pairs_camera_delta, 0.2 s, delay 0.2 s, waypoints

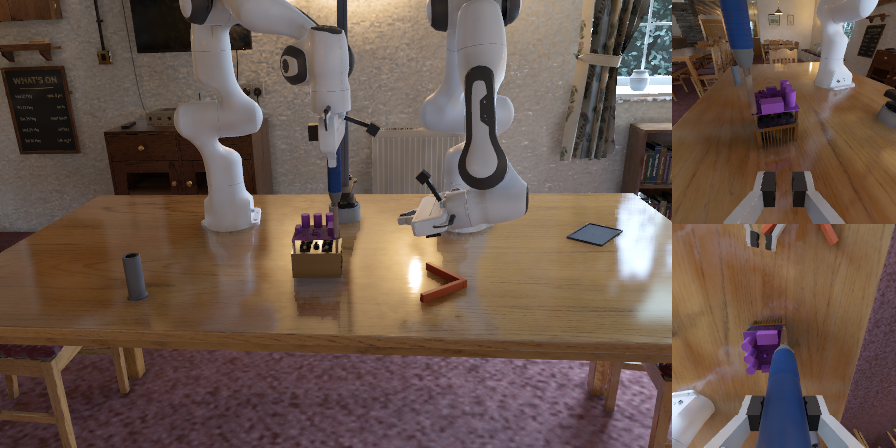R -5 -149 1273, 5 94 34, -11 34 -93, 32. L 164 -13 1338, -93 15 34, 28 -33 90, 13. Camera 585, -4 -94 -34

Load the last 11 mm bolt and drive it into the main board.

R: position x=+0 y=+6 z=+2 rotation rx=+0.0 ry=-0.3 rz=+0.6 grip=-32 | L: position x=+0 y=+0 z=+0 rotation rx=+0.4 ry=+0.0 rz=+0.1
